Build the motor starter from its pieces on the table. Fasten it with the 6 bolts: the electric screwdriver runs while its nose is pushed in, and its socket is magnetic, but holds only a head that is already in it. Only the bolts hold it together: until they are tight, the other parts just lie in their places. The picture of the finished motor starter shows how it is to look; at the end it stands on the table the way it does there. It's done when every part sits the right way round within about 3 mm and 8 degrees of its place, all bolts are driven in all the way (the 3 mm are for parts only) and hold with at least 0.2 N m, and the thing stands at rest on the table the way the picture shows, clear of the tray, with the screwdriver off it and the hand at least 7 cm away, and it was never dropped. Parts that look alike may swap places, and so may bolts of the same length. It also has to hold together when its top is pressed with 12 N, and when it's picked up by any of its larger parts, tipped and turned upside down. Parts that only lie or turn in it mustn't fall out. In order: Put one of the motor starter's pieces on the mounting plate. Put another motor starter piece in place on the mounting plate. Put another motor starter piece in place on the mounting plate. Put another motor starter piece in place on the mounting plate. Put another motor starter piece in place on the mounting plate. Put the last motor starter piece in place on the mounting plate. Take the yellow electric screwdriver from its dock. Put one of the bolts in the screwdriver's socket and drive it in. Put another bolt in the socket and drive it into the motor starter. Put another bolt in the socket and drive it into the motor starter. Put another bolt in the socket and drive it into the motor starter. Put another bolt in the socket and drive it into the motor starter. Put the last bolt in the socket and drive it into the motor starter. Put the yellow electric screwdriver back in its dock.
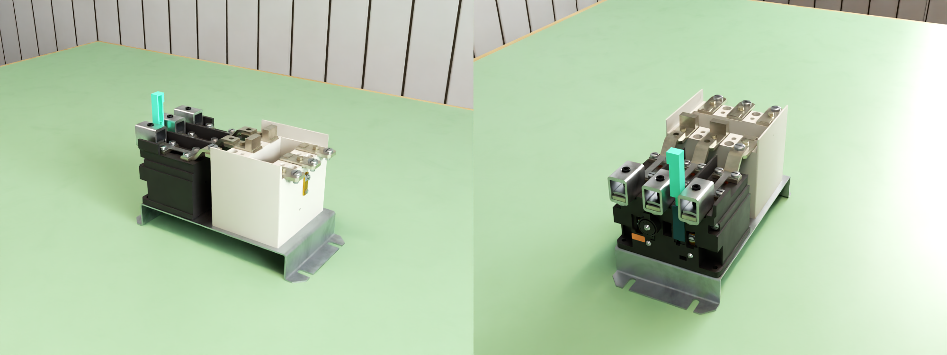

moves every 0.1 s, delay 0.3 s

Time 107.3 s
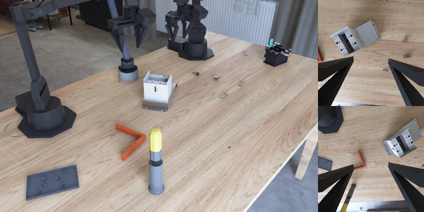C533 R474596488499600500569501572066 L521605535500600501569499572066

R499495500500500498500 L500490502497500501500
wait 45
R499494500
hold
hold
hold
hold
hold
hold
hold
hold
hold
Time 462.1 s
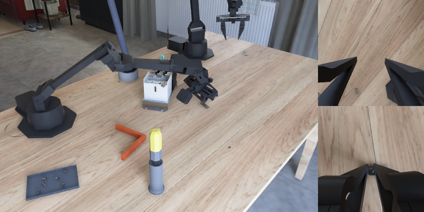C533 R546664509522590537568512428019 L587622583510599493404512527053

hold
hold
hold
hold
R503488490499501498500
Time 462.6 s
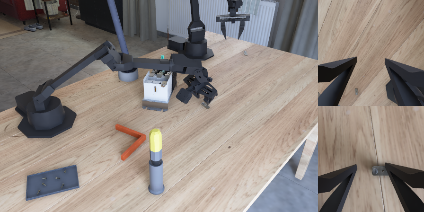C533 R546664511521590537569513429054 L587622583510599493404512527053

R503470491500501496500
R502460490499501495500
R500454488
R499449488499501494500
R498447490499501494500
R498451491
R499456492
R501461494
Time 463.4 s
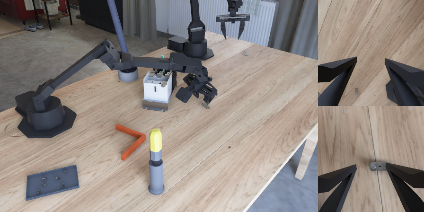C533 R545661508521591536569513428055 L587622583510599493404512527053

hold
hold
hold
hold
hold
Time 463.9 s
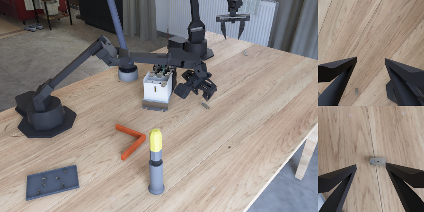C533 R543656506521591535568512428055 L587622583510599493404512527053

hold
hold
hold
hold
hold
hold
hold
hold
hold
hold
hold
hold
hold
hold
R503468498
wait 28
R505465497500501493500
R508459495500502492500
R511462492500503492503
R514477490500505493500
R515492491500505495495
R512504496500504497500
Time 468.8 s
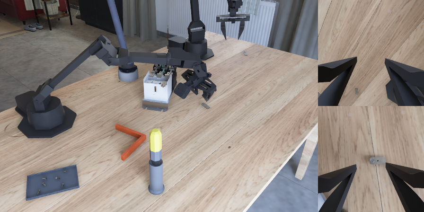C533 R543656505521591535568512428056 L587622583510599493404512527053

R508512501
R506510503
R506503504
R504499504501501498500
hold
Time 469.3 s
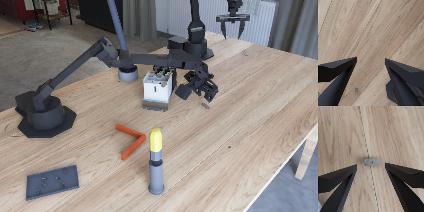C533 R546658503524591534565510425053 L587622583510599493404512527053

hold
R502494502
hold
hold
hold
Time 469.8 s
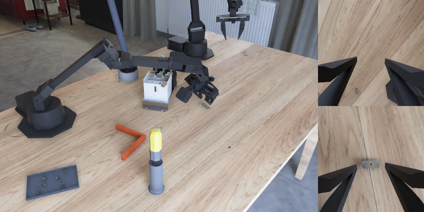C533 R547660504526591534564510424053 L587622583510599493404512527053

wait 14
R503493502500500498500
R505493503
R507494504500500498497
R507495506499499498507
R506496507499499499500
R506496508
R506495507
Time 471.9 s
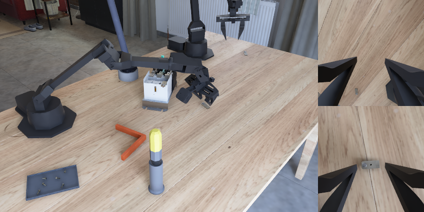C533 R547661504526591534564510424053 L587622583510599493404512527053

R505493505
hold
hold
hold
hold
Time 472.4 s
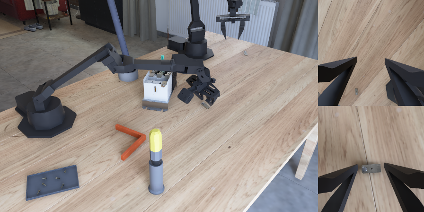C533 R548663506524591533565510424050 L587622583510599493404512527053

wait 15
R502492503
R501494503
R501497503
R501499503
R502496503500499497460
R502493503500499497460
R502492503500499498460
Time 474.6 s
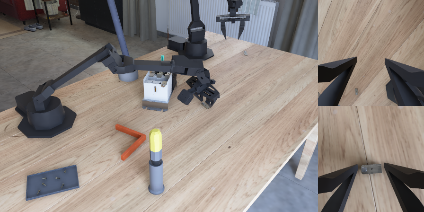C533 R548665506524591533565510424050 L587622583510599493404512527053

R500491506501500499460
hold
hold
hold
hold
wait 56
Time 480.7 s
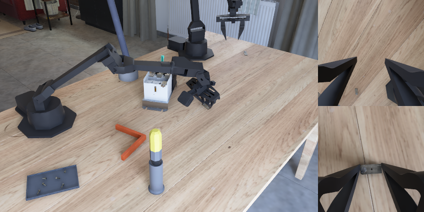C533 R549666505525591532565509424039 L587622583510599493404512527053

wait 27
R501483504501500498500 L502496502499501499500
R503467500501500496500 L505497508500504499500
R503453498500499494500 L511500516501509499500
R500444497499497493500 L519505526504515499500
R497435496497491490500 L526511535507520499500
R490431497494482488500 L531520542510524501500
R483434499490473488500 L533525547511527503500
R477437500488466489500 L532526549510528504500
R473439502487461489500 L531527550510528505500
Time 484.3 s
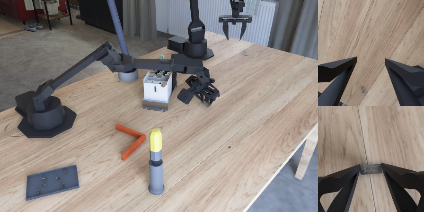C533 R547660505525591532569506428039 L593626590509600498411509545053

R469441503487457489500 L531525549508528505500
R467442504488455489500 L532525550507528506500
R466442504489455489500 L531524551506528506500
R465441505490455489500 L530525552506528506500
R465440505490455489500 L529526553505528506500
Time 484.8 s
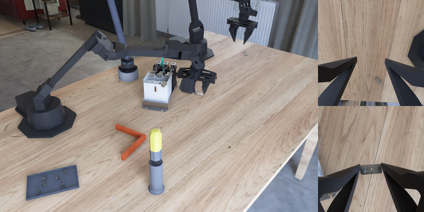C533 R537648504518594528595491470039 L605636609505599509437496577053

R465441504490455489500 L529527554503529505500
R463443504490454490500 L529526554502529505500
R460447503491454492500 L527525552502528504500
R457452504492454495500 L524525547502526504500
R454460504494454498500 L519525540501521503500
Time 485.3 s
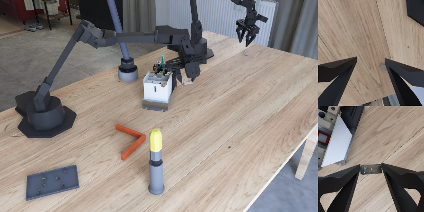C533 R526637505510597524595483528039 L615644627502599514471487595053

R451469505497455503500 L513526530500515502500
R450477506501457506500 L508523520500509501500
R452484507504461509500 L505519511500505500500
R459494507506468510500 L503513505
R470508507506477510500
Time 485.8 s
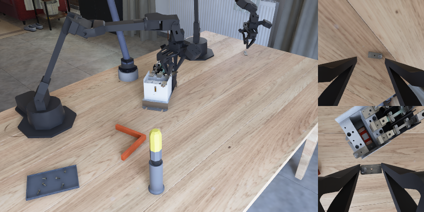C533 R510628506497598517558488580039 L624654644501599515506485599053

R480516506504485508500
R489516505
R494513504
hold
hold
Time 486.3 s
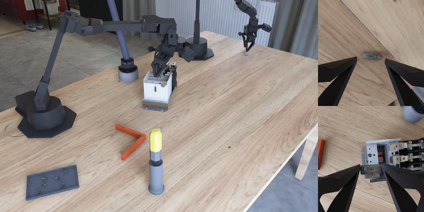C533 R497631508475595517523489597039 L625659646502599515510485598053

R500500502
hold
hold
hold
hold
hold
